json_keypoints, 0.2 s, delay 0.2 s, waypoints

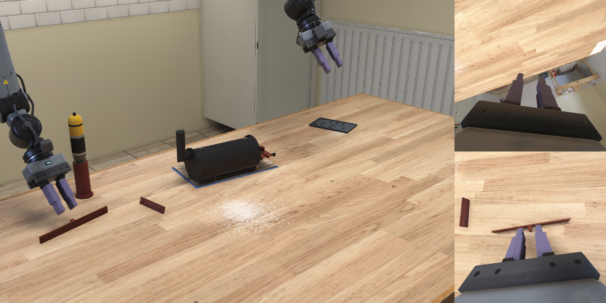R 276 -464 49, 63 12 -77, 19 -98 0, 24. L 411 329 290, 64 6 -77, 35 86 36, 30. Base. Camera 1395 -881 647, -72 59 -38, 64 77 -1
{"right": {"points": [200.2, -477.5, 140.6, 271.8, -442.0, 48.5, 280.0, -485.0, 48.7]}, "left": {"points": [334.5, 322.2, 382.2, 420.1, 350.6, 299.3, 402.6, 307.7, 281.4]}, "base": [0.0, 0.0, 0.000]}

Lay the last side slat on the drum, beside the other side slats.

{"right": {"points": [203.6, -475.2, 123.4, 275.2, -439.7, 31.3, 283.4, -482.7, 31.5]}, "left": {"points": [334.5, 322.2, 382.2, 420.1, 350.7, 299.3, 402.6, 307.7, 281.4]}, "base": [0.1, -0.4, 0.000]}
